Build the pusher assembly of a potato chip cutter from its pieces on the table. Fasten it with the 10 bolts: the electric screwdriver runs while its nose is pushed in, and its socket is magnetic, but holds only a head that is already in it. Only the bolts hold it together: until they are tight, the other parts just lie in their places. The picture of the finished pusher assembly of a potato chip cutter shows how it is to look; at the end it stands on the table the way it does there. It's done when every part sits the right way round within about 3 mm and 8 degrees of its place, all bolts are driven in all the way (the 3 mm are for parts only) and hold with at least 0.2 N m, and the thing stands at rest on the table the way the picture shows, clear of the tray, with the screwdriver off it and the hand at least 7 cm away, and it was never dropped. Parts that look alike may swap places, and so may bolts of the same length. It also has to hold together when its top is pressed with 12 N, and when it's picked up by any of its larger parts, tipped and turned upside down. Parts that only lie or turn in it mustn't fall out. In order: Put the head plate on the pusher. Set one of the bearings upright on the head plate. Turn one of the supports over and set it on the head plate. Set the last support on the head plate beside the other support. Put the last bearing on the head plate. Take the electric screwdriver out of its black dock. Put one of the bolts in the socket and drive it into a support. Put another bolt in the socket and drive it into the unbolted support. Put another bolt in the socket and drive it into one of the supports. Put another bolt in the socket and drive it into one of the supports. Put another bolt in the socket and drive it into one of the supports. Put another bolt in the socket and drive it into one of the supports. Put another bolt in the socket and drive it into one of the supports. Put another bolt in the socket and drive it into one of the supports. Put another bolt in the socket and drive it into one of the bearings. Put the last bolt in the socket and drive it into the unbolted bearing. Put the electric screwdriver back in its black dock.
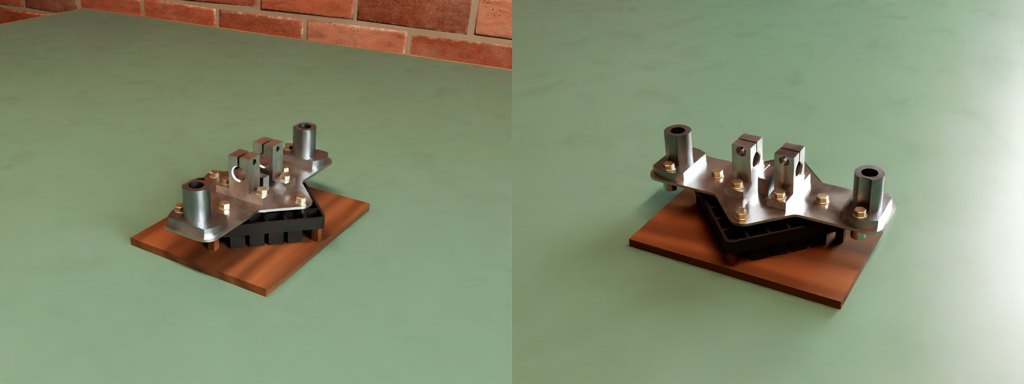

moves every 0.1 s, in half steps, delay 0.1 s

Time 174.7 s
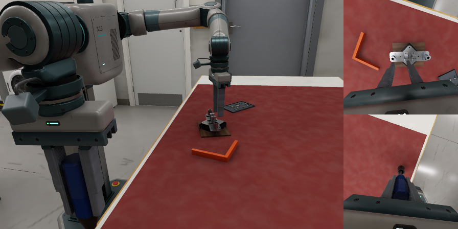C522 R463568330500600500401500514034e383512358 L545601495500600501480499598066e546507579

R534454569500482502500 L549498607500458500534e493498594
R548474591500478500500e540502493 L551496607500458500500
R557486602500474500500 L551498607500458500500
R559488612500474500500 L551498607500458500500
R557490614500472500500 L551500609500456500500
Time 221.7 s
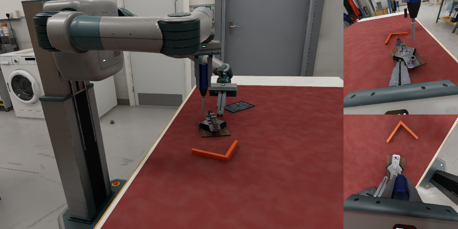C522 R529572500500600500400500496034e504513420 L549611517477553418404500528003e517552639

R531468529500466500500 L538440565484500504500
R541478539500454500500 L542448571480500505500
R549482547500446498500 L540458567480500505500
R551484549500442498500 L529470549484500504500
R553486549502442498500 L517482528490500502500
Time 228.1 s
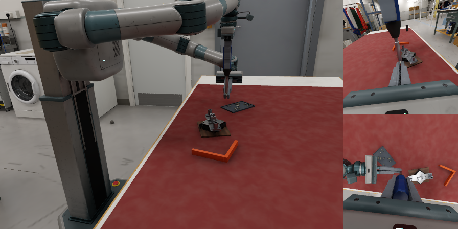C522 R560564533500600501473500404034e513506462 L559598534475538411404500528003e512550646

R496496494
R496496498
R496496504498500500500
R498496508
R498496508
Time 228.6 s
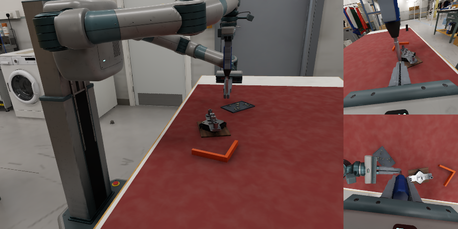C522 R560564533500600500473500404034e513506463 L559598534475538411404500528003e512550646

hold
R498496500
R498496492
R496496488
hold
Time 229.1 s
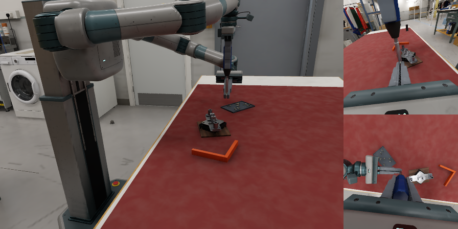C522 R560564533500600500473500404034e513506462 L559598534475539411404500528003e512550646

R496498498500498500500
R496498502500482500500
R496498502500462500500
R496498500500442500500
R498500498500430500500
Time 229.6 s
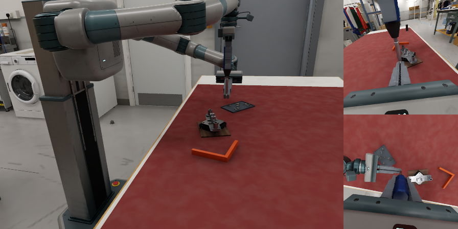C522 R560564533500600500487500401034e513506462 L559598534475539411404500528003e512550646

R498500498500430500500
R496500500500436498500
R496498500500478498500
R496498498500526498500
R498498496500570500500
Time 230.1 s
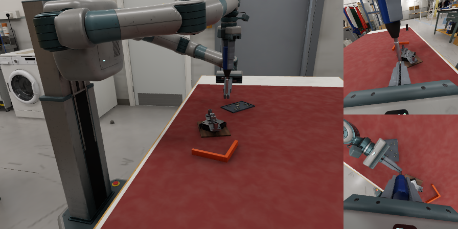C522 R560565533500600500522500402034e513506462 L559598534475539411404500528002e512550646

R498498496500590500500
R498498498500600500500
R496498498500604498500
R496498498500608498500
R496498498500606498500
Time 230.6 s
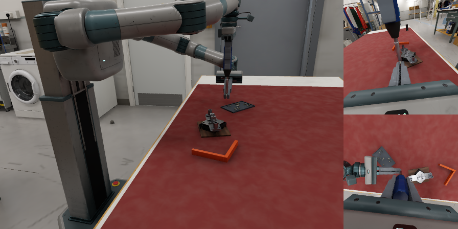C522 R560565533500600500455500411034e513505462 L559598534475539411404500528003e512550646

R498498498500558500500
R498498500502492498500
R498498500502442498500
R498496500502426498500
R498496500500444500500
